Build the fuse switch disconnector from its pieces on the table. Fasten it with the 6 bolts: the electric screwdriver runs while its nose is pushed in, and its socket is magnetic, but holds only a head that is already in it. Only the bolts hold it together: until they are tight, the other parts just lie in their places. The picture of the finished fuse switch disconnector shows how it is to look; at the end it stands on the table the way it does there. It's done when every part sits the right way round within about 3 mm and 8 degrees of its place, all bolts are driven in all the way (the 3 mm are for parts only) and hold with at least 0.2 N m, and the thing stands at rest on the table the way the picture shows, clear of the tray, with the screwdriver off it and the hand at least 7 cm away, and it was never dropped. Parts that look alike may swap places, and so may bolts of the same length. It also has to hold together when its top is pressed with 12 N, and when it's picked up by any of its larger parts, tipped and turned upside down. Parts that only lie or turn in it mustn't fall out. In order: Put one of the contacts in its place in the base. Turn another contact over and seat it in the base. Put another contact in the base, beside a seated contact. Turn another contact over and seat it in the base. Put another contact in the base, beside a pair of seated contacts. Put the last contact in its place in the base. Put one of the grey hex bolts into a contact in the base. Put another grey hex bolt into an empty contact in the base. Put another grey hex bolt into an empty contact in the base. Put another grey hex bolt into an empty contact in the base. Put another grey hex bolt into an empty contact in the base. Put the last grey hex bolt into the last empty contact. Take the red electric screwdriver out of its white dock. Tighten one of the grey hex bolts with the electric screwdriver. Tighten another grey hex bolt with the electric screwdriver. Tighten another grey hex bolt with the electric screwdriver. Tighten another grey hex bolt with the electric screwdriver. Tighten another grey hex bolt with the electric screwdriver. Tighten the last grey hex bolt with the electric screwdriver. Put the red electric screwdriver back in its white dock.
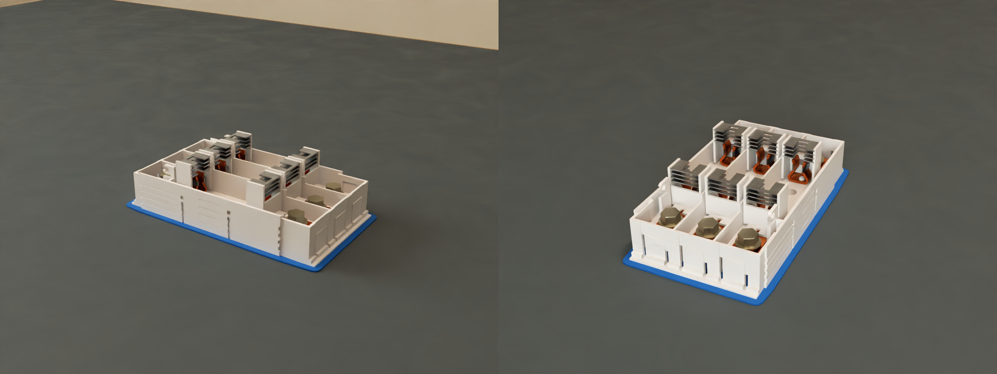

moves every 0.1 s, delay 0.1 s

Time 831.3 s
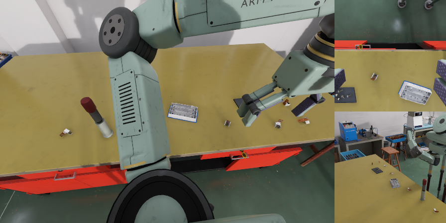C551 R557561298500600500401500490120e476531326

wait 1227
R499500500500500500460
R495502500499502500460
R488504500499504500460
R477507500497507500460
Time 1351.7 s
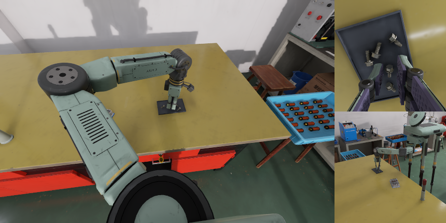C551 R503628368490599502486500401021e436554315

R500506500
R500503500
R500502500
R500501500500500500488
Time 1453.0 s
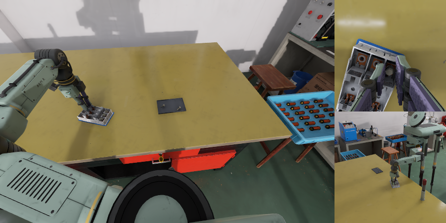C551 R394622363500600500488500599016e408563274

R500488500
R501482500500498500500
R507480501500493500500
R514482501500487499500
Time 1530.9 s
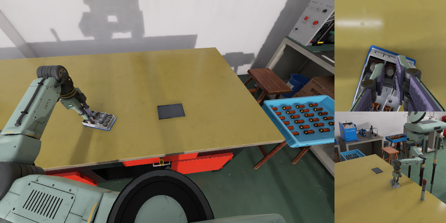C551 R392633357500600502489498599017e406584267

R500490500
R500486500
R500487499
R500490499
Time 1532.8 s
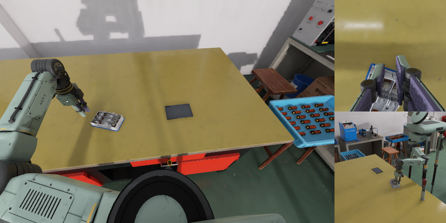C551 R392627357500600503489497599017e406582267

B506542500
B506543500
B507543500
B507545500
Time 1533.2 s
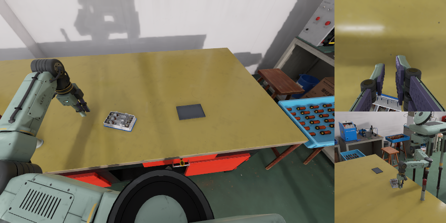C551 R392627357500600503489497599017e405582267

B507544500
B506542500
B506539500
B505535500
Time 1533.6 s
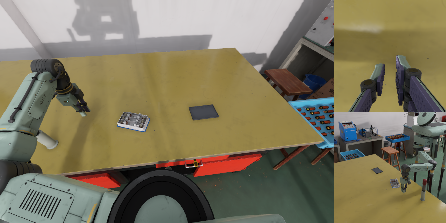C551 R392627357500600502489498599017e408582267

B505532500
B504526500
B503521500
B502515500
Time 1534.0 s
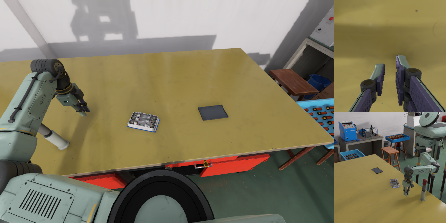C551 R392627357500600502489498599017e406582267

B501508500
hold
hold
hold
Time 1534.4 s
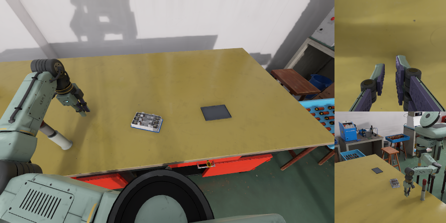C551 R392627357500600503489498599017e406582267

hold
hold
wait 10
R500497499500500500540
R500490497500500500540
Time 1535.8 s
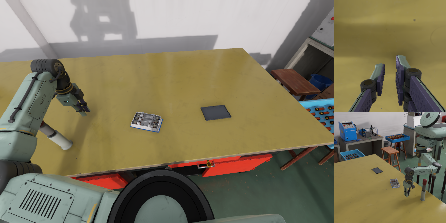C551 R392627357500600502489498599017e406581267

R499481495500500500540
R498472492499500500535e499483496
R497463489e498469492
R496455487e500458489
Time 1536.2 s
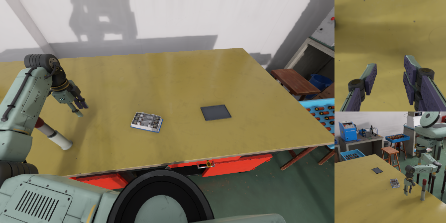C551 R392618354500600502489498599050e405574265

R496450486e502454488
R496448486e504454490
R495450487e507457491
R494452487
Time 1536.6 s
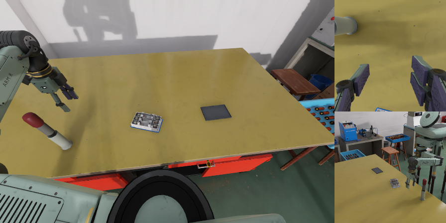C551 R390600349499600502489498599062e406560262

R492455484
R491463478e504481488
R488474470499500500500
R485484461
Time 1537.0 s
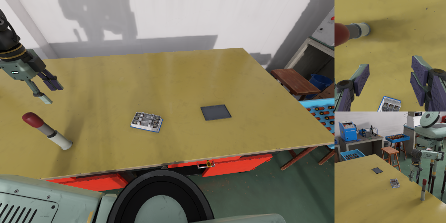C551 R387581341500600502489498599062e409547256

R484493458e500499467
R484498459499500500500e501497467
R487499468e504492473
R491499477e505490481
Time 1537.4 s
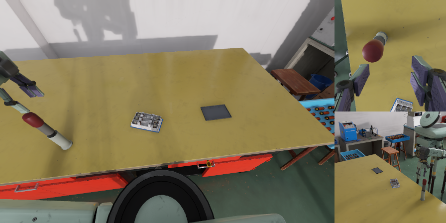C551 R380578325499600501489499599062e409546243

R495499486
hold
hold
hold
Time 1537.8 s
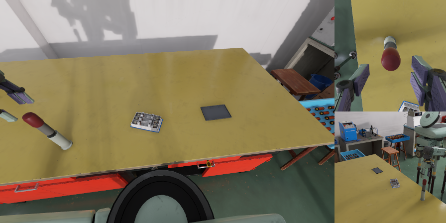C551 R378577320499600501489499599062e410544240

hold
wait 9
R500501500
R500504500
R500509501e499501499
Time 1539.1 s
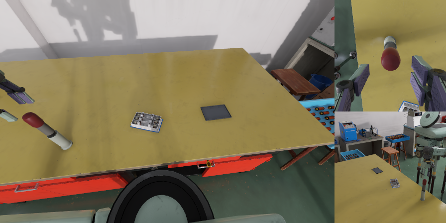C551 R378578320499600501489499599062e410545240

R499515501
R499521501
R499527500
R500528499e497512494
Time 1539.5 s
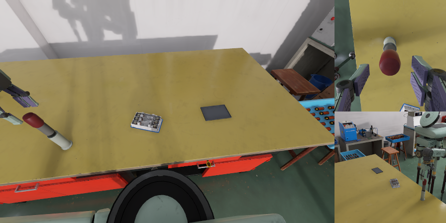C551 R378585321499600500489500599062e409549239

R501525499
R501520499
R501515500
R500510500
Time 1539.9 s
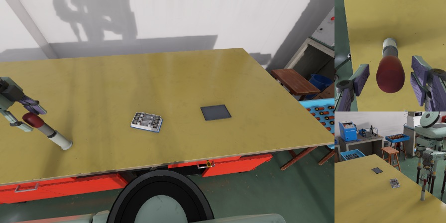C551 R378594320499600500489500599062e408553236

R500505500
hold
hold
R500500500500500500460
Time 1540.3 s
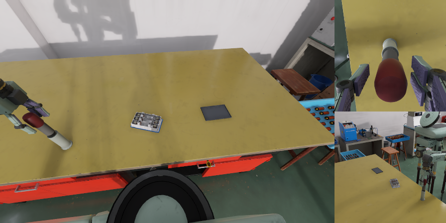C551 R378596320499600501489499599062e408553236

R500500500500500500460
R500500500500500500460
R500500500500500500460
R500500500500500500460
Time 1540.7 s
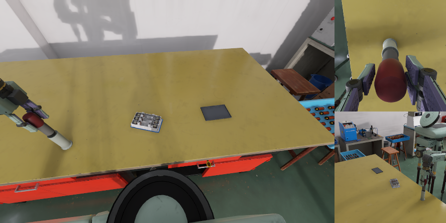C551 R378596320499600501489499599041e408553236

R500500500500500500463
hold
hold
hold
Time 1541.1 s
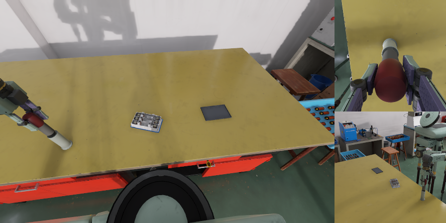C551 R378596320499600501489499599037e407554236

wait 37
R500498500
R500494500
R500486500
R500476500e503486505
R500467500500500500500
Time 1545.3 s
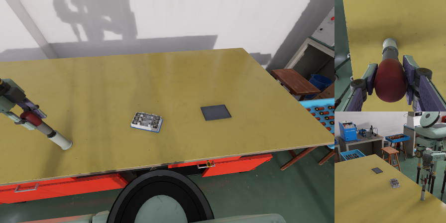C551 R378591320500600501489499599037e408551237

R500459499
R501456499e506478509
R502457500
R507463503
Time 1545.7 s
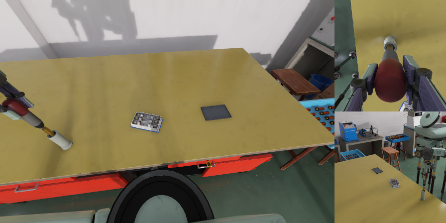C551 R379575320500600500489500599037e410543240

R516474507
R526485510
R537495513
R544503516
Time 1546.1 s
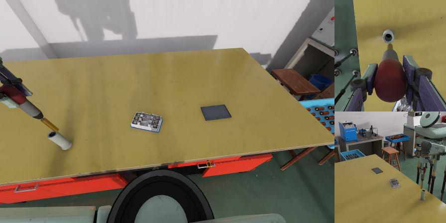C551 R388568324499600500489500599037e412540243

R548507519e500499506
R549509518
R550510519e500497510
R550510518
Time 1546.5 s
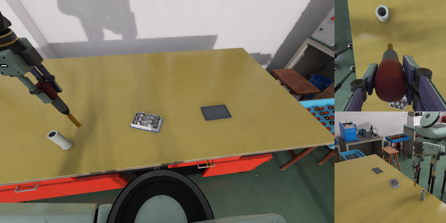C551 R408571331499600500489499599037e411539245

R550510518e501496516
R548509517e499502520
R548509518
R548509518
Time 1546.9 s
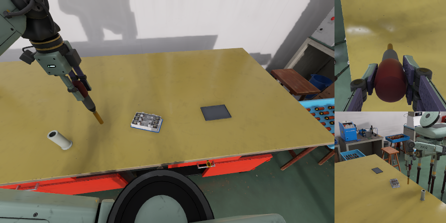C551 R429576338499600500489499599037e411540253

R546509517e504495525
R546510517
R544511516e506494526
R541512514
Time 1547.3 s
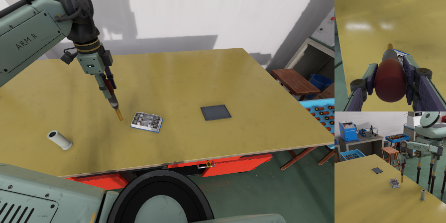C551 R447581345499600500489500599037e413538263

R534511511
R525510508e504498516
R513508504
R506505502
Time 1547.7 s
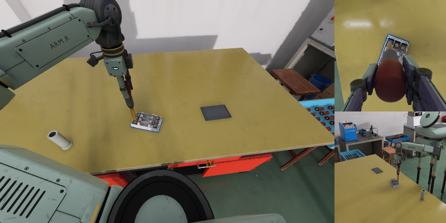C551 R458585348500600500489500599037e415537270

hold
R500500500
hold
hold
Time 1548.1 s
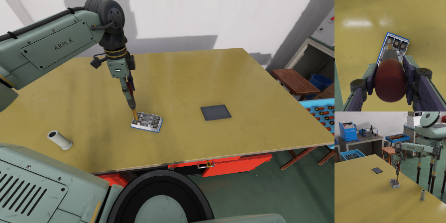C551 R459586349500600500489500599037e415538271

R500498500499500500500
hold
R500499500500500500500
hold
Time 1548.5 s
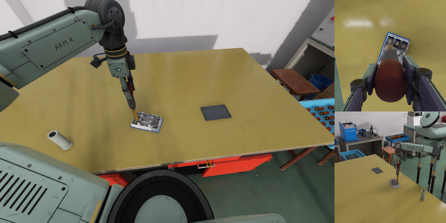C551 R459586349500600500489500599037e415538271

hold
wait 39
R499499500
R497501500
R494503500
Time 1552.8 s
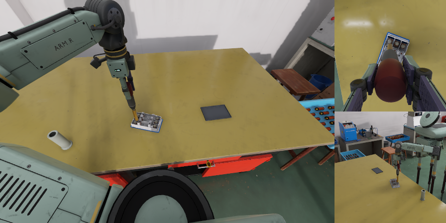C551 R458586349500600500489500599037e415538271

R493505499
R494506499
R497505499
hold
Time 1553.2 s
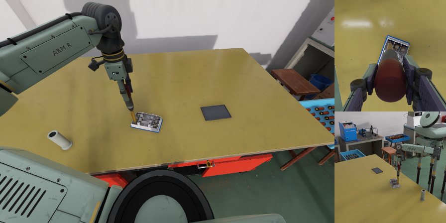C551 R456589348500600500489500599037e414540270

hold
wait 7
R500500499
R500501499
R501502499
